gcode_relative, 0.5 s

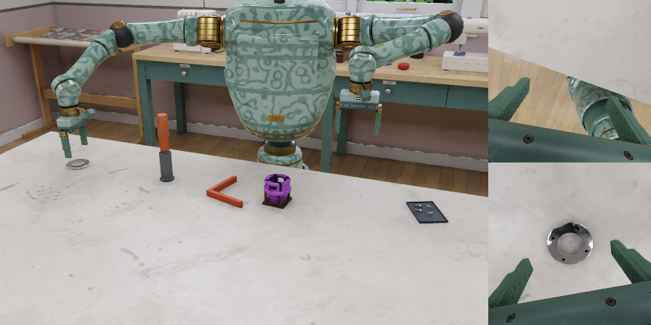R 359 -659 67, -1 1 -100, 100 -1 -1, 106. L 354 269 172, 0 0 -100, -9 -100 0, 103. Base. Camera 1846 183 705, -90 -16 -40, -17 99 -1

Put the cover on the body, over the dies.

T1 G91 G1 X0.3 Y-23.3 Z-14.6
